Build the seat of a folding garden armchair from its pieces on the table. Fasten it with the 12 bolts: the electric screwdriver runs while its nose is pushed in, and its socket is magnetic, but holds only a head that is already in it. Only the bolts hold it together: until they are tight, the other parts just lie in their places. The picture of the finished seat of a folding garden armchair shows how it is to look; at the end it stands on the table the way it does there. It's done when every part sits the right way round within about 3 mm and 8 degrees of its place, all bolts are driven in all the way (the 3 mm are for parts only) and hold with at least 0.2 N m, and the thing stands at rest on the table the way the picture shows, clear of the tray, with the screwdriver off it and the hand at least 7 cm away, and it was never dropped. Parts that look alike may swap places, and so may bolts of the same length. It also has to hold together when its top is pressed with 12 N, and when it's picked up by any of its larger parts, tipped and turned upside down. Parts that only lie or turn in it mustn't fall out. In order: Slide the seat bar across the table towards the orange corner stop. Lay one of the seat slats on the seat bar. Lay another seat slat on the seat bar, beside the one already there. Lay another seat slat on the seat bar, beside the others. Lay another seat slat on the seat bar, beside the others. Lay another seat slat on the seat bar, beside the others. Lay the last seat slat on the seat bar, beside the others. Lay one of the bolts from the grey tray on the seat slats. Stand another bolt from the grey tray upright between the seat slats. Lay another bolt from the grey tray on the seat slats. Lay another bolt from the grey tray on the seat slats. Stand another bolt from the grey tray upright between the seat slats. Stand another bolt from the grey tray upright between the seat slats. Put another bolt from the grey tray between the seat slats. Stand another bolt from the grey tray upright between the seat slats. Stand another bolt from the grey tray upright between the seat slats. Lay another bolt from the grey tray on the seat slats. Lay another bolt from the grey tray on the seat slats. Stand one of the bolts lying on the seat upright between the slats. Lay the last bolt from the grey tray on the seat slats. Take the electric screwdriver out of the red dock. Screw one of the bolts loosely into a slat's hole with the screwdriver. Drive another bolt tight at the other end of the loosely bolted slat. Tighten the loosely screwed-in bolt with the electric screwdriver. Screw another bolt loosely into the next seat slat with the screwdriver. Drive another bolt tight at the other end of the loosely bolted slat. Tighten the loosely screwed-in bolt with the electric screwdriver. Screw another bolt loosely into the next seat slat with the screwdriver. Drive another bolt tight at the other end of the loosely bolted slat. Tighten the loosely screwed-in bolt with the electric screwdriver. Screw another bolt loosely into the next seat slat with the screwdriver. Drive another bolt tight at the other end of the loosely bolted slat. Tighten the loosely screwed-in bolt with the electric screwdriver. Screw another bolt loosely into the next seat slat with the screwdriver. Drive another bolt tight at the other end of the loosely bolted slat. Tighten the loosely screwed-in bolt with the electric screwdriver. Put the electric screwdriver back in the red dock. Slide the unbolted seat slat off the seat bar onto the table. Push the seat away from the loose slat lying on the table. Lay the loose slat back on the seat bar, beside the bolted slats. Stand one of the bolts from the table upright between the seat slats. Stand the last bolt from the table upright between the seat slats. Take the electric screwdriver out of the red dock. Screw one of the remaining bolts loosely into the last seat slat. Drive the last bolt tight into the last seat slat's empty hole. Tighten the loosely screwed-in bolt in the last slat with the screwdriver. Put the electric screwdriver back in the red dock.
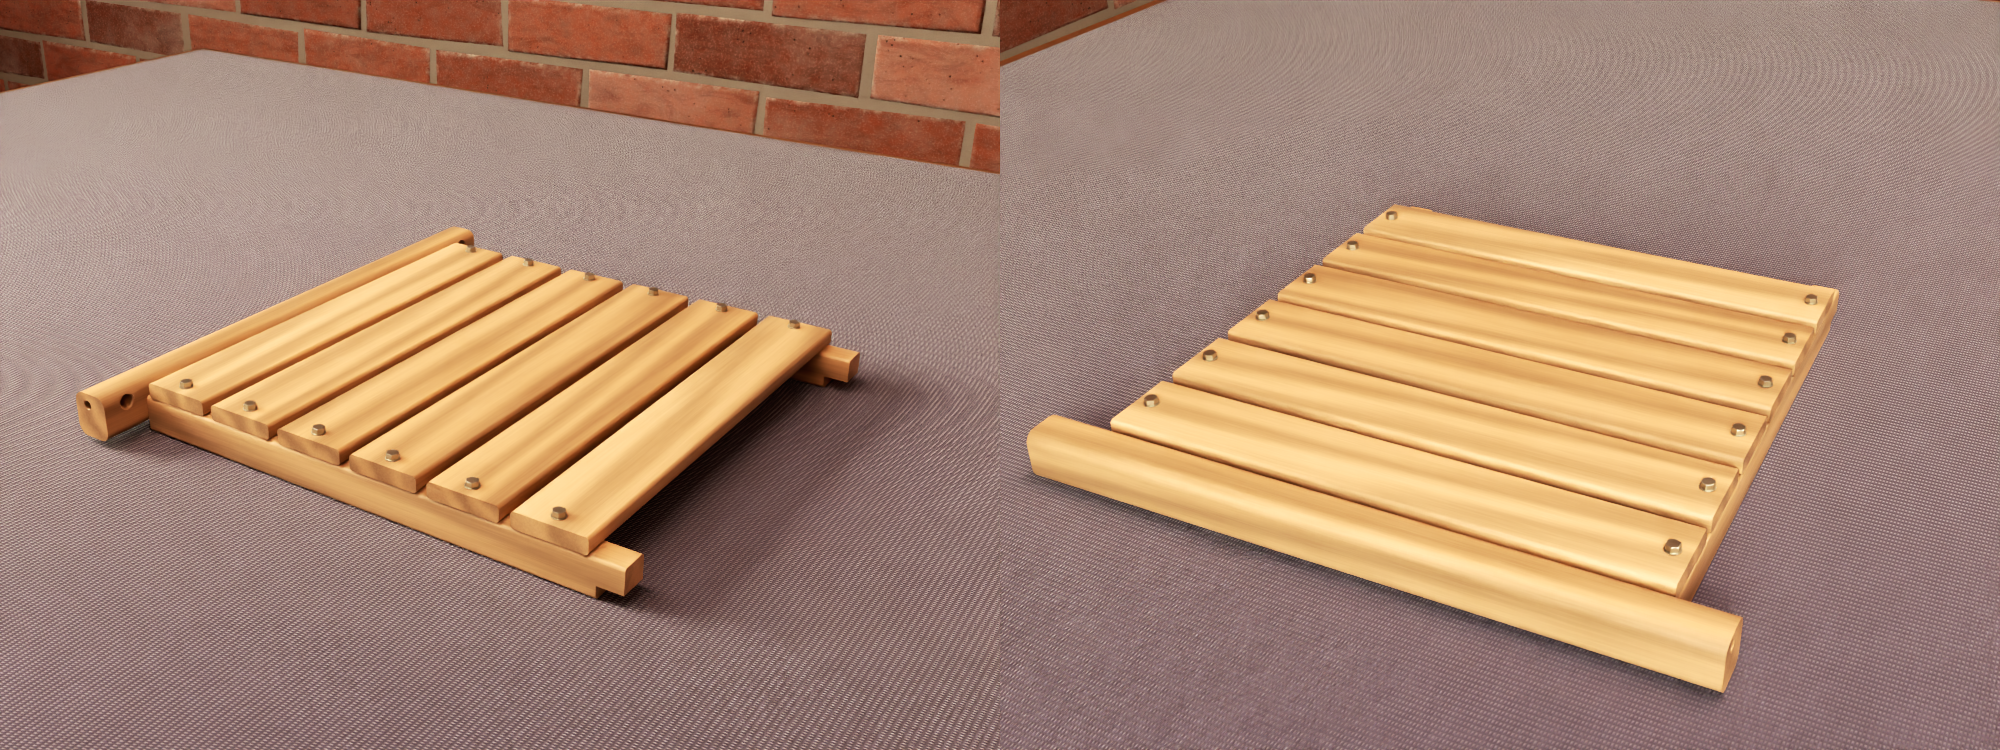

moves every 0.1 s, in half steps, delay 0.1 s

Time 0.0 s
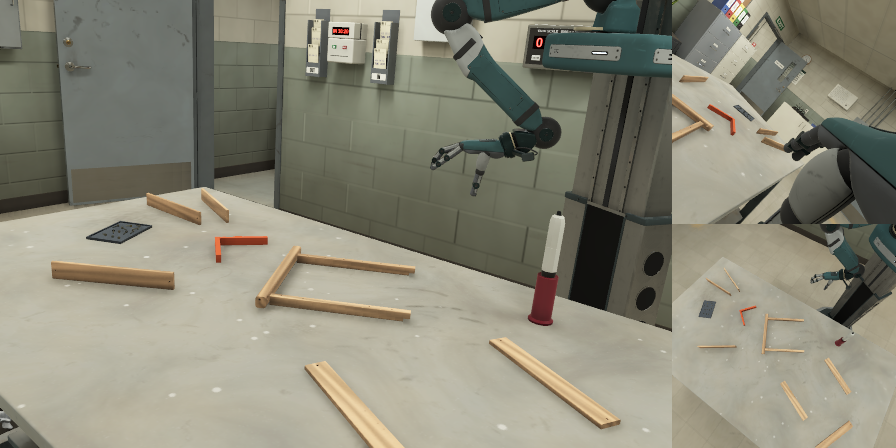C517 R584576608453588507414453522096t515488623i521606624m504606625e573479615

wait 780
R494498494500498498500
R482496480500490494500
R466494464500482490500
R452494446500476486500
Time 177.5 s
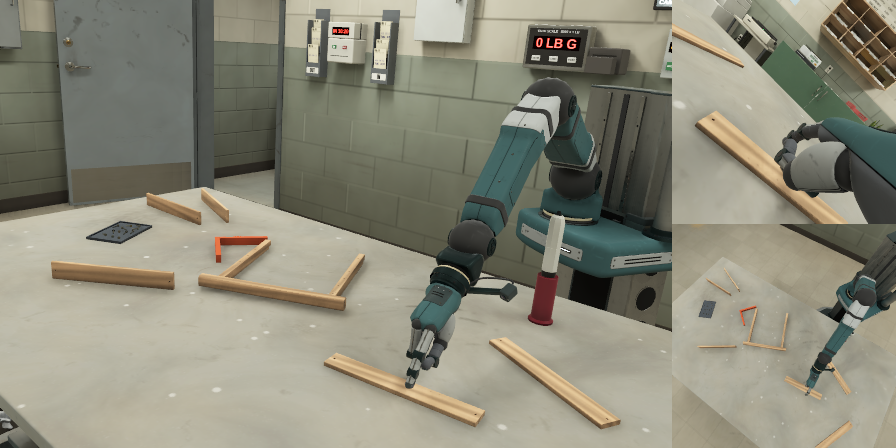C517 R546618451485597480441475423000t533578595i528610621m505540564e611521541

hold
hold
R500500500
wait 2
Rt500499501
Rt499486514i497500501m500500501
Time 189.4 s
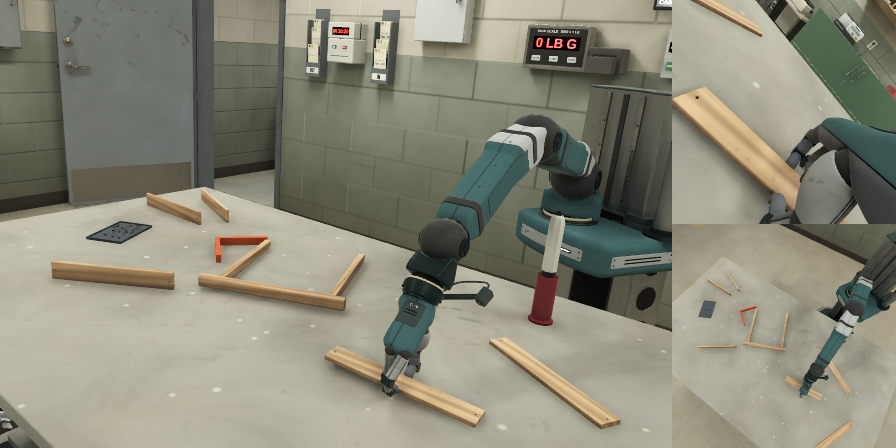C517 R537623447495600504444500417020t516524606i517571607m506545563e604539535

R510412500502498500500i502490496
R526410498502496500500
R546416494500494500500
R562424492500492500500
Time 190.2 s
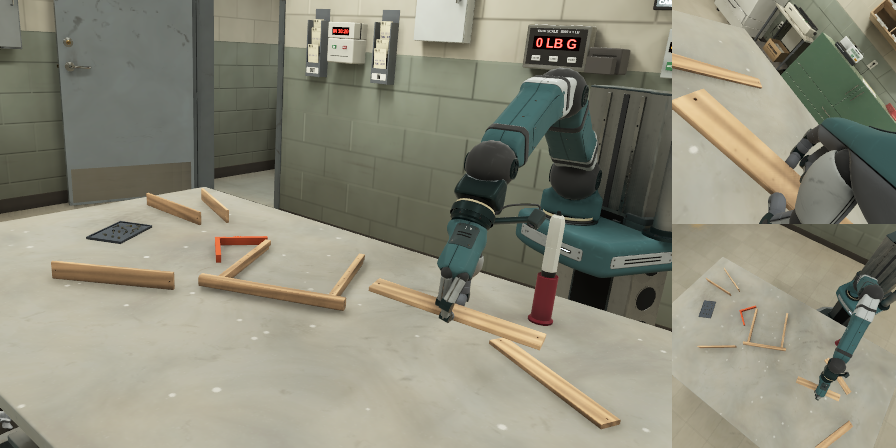C517 R557589445495600503452500412020t517524606i517571608m506545563e618514542

R580432496500490498500
R578432498502490498500
R580430494502488500500
R582432492500488500500
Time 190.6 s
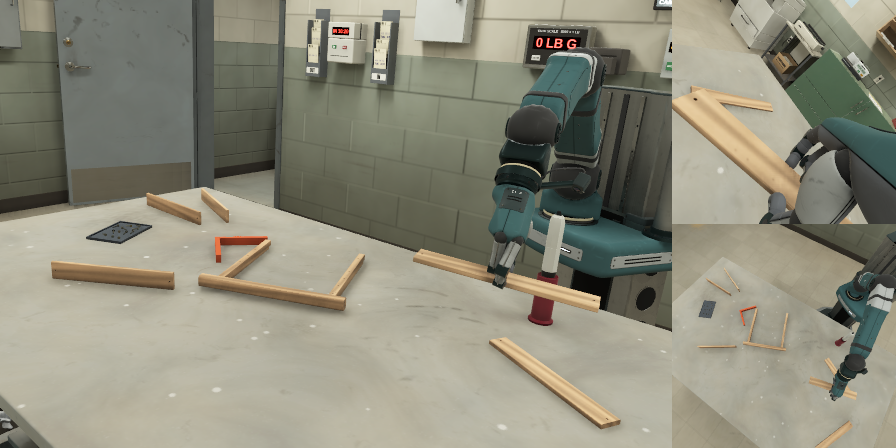C517 R574575445495600503459500409020t517524606i517571608m506545563e627505547

R584434494500490498500
R586436498500490498500
R586442498500488498500
R588448498500488498500
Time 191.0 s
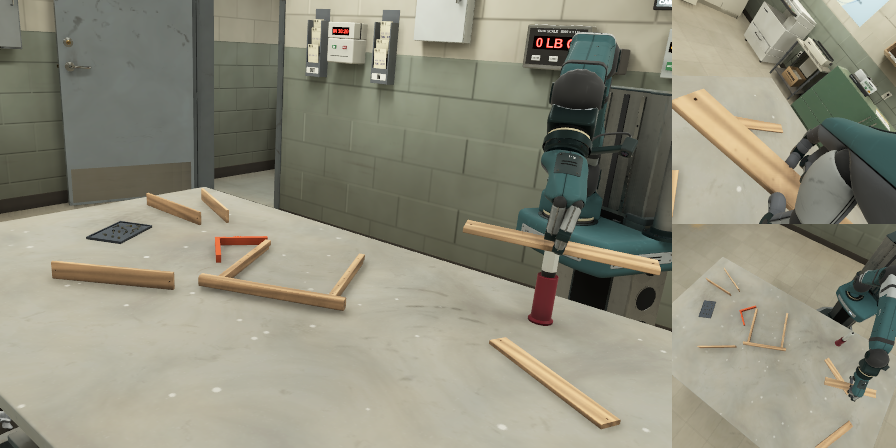C517 R589563444495600502465500406020t517524606i517571608m506545563e633500551

R592456500500486498500
R598462504500486498500
R602470510500486498500
R602478514500486498500
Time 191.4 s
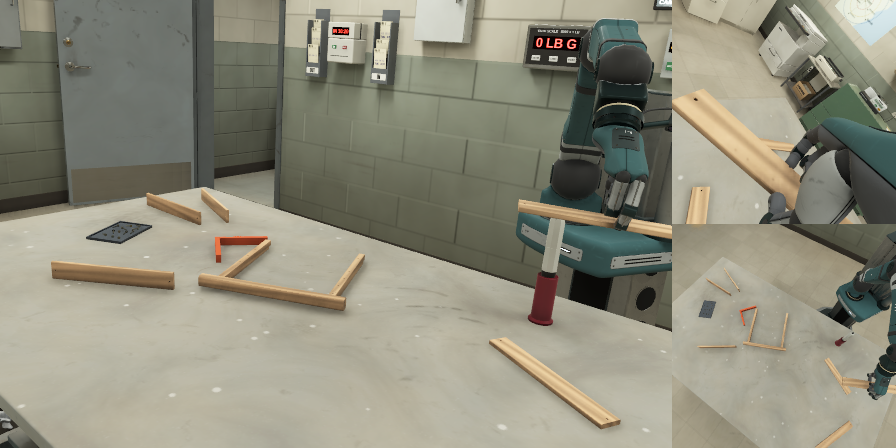C517 R607555445496600501474500403019t517524606i517571608m506545563e640495556

R602484518500484498500
R602486524502484498500
R602492526502484498500
R600498530500484498500
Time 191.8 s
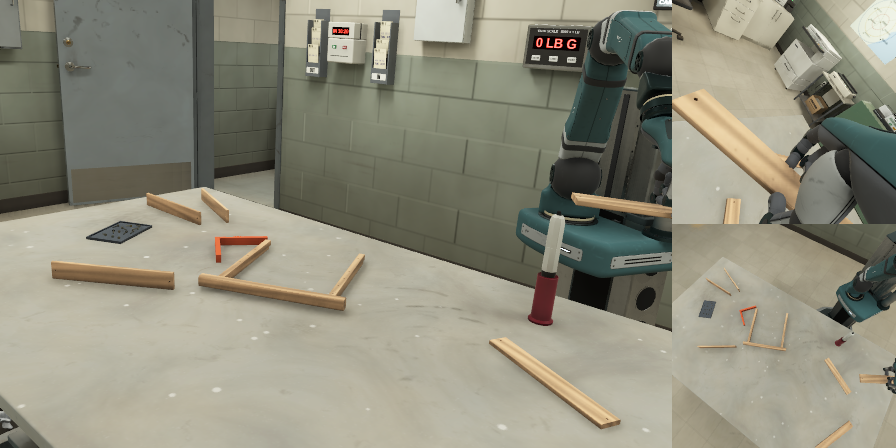C517 R630551450496600501487500401019t517524606i517571608m506545563e648489565

R598500536500484498500t501510497
R598498542500484498500
R596498542500484498500
R594500542502484498500
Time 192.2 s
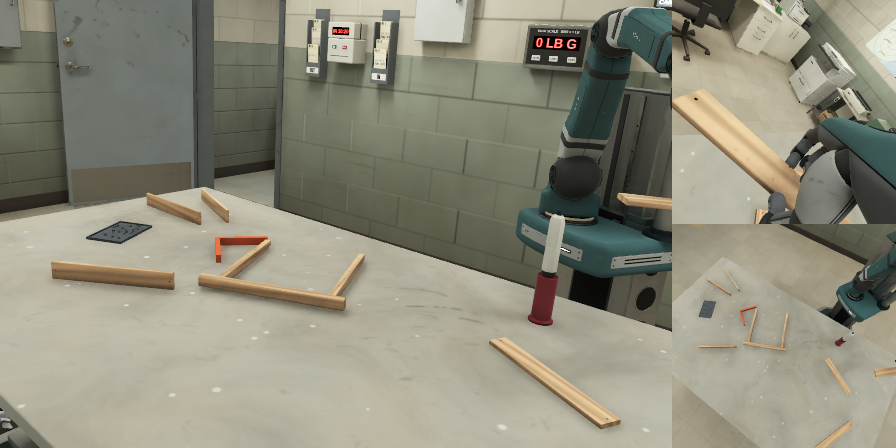C517 R647551457497600500497500400019t517524606i517571607m506545563e652486572

R594500546502484498500
R596500554502484498500
R596504558500482498500
R592506558500482498500
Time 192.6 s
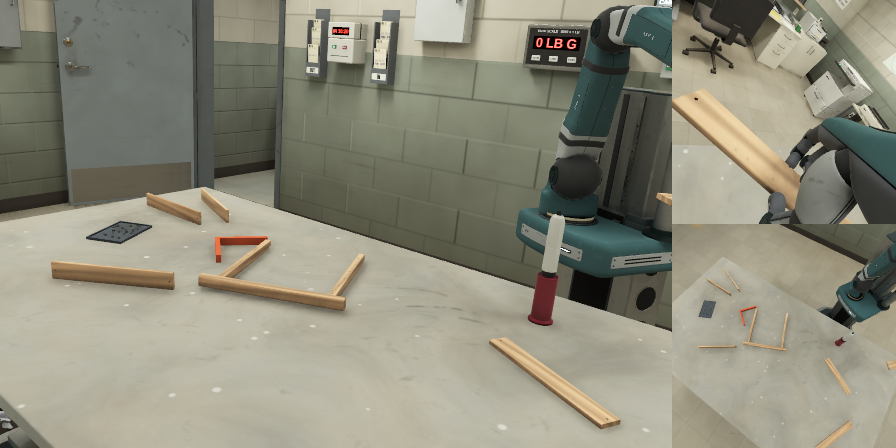C517 R666552467498600500509500400019t517524606i517571607m506545563e655484581

R588506560502482498500
R586504564502482498500
R580504560502482498500
R572504554500484498500
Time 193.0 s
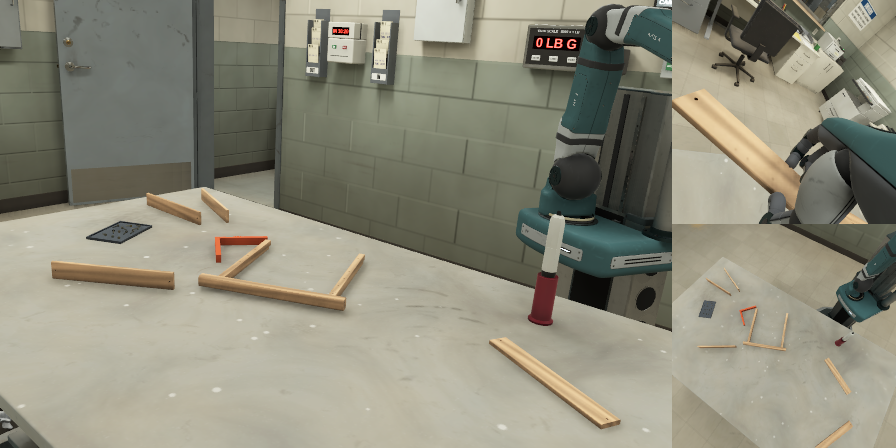C517 R684553481499600500523500403019t517524606i517571607m506545563e656482592

R554504540500488498500
R538502530502492498500
R522500516
hold
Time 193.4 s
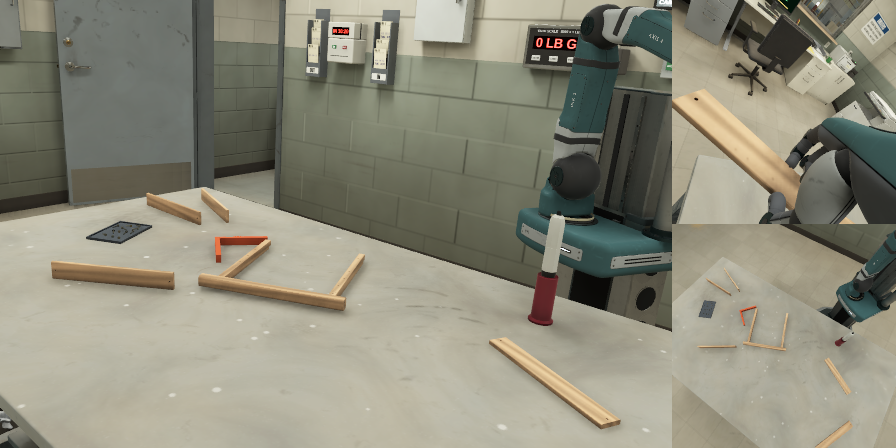C517 R692554487499600500530500404019t517524606i517571607m506545563e655482596

hold
hold
hold
B499500500
B492500500
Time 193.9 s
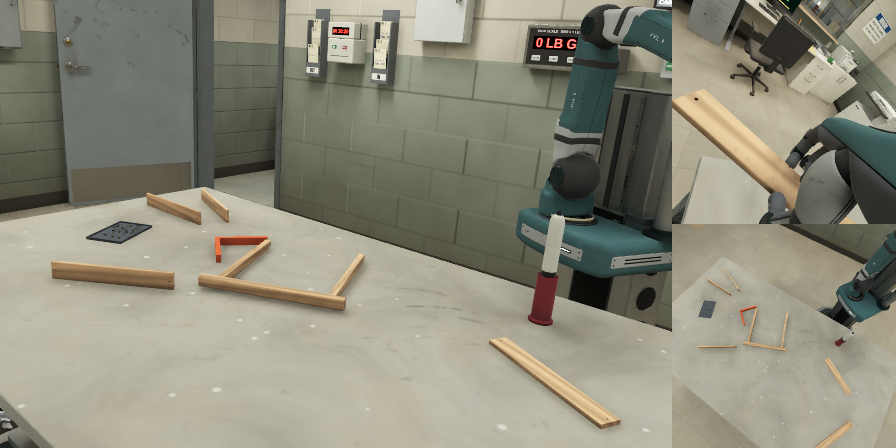C517 R693554487500600501530501404019t517524606i517571607m506545563e655482596

B481500500
B475500499
B481500500
R494500500 B492500498
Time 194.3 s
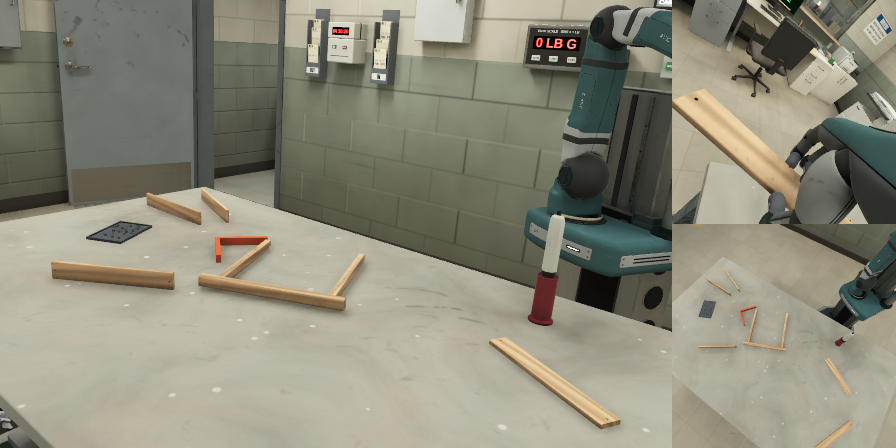C517 R700554490500600501529501404019t517524606i517571607m506545563e661482598

R488500498 B500500492
R484500496500502500500 B501500482
R476500496500506500500 B500500472
R468500496500508500500 B500500463
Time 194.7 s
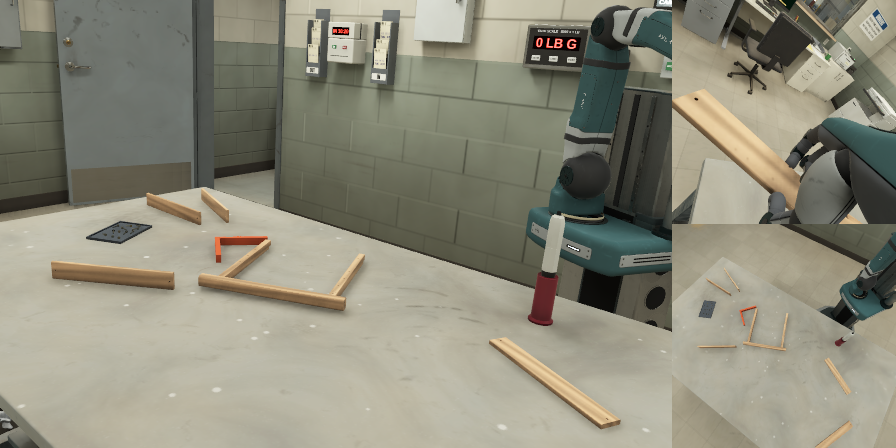C517 R692554489500600501523501403019t517524606i517571607m506545563e663482599

R462498496500510500500 B500500454
R462498498500508500500 B500500446
R464500500500508500500 B500500439
R468500502498508500500 B500500433
